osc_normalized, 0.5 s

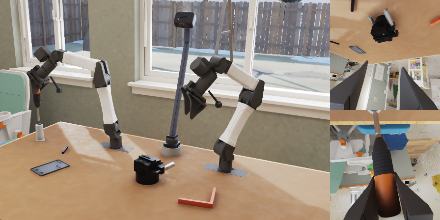R 173 -721 277, 18 -69 -70, 97 26 0, 36. L 205 167 291, 43 -49 -76, 75 66 0, 64. Camera 1555 667 728, -87 -40 -28, -42 91 2

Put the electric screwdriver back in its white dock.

[-0.004, -0.014, -0.138, 0.035, 0.012, -0.008, 0.31, 0.000, 0.000, 0.000, 0.000, 0.000, 0.000, -0.70]
